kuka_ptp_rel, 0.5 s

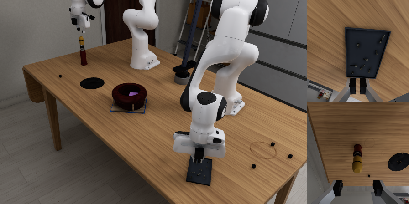R joints 18 -37 -59 150 -37 57 -13, 359 -621 251, 1 0 -100, 0 100 0, 56. L joints -34 24 7 133 -9 21 21, 536 593 70, 5 4 -100, -64 77 0, 7. Camera 1236 1090 859, -57 -63 -53, -75 66 3

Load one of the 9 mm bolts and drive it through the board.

R: PTP_REL {A1 3.88, A2 5.04, A3 -6.50, A4 1.60, A5 -1.16, A6 -7.46, A7 -0.04}
L: GRIP(8.7)
